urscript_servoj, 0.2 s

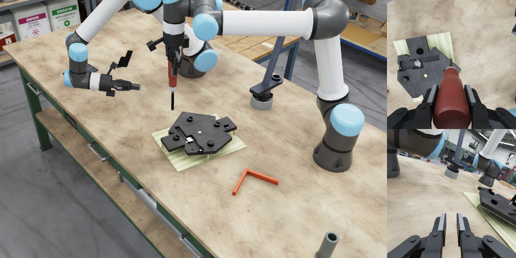R joints -23 39 94 51 73 -19, 451 -363 94, -77 63 -14, 55 75 36, 15. L joints 42 20 72 93 89 21, 440 -114 309, 0 -2 -100, -37 -93 2, 36. Camera 1241 849 1063, -53 -55 -64, -74 67 4
servoj([-0.3932, 0.6772, 1.6447, 0.8966, 1.2812, -0.3292]) # right
rq_move(210) # right
servoj([0.7415, 0.3512, 1.2573, 1.6230, 1.5583, 0.3587]) # left
rq_move(146) # left

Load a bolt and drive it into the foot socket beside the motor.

servoj([-0.3945, 0.6667, 1.5742, 0.9418, 1.4661, -0.5222]) # right
servoj([0.6743, 0.2771, 1.3630, 1.6504, 1.5630, 0.2923]) # left
rq_move(176) # left
